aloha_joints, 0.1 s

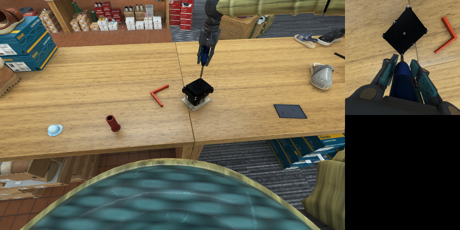R joints 120 32 58 94 -65 -73 -107, 800 -124 224, 2 2 -100, 36 93 2, 32. Torso joints 574. Base. Camera 123 4 653, 59 3 -81, 6 -100 0
[2.087, 0.558, 1.007, 1.635, -1.142, -1.270, -1.876, 0.29, 0.574, 0.000, 0.000, 0.000]

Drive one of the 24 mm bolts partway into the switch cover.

[2.082, 0.559, 1.003, 1.637, -1.144, -1.264, -1.876, 0.00, 0.574, 0.000, 0.000, 0.000]
